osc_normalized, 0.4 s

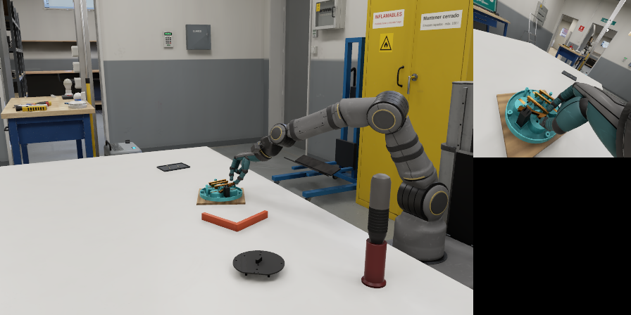R 437 -396 64, 40 -6 -91, 22 -96 16, 7, tips 13 25 104, 13 53 105, 6 37 62. Base. Camera 954 804 448, -39 -89 -23, -92 40 -1

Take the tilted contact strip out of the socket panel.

[0.027, -0.001, -0.041, -0.005, -0.005, 0.000, 0.83, 0.000, 0.000, 0.000, 0.000, 0.000, 0.000, 0.000, 0.000, 0.000, 0.000, 0.000, 0.000]
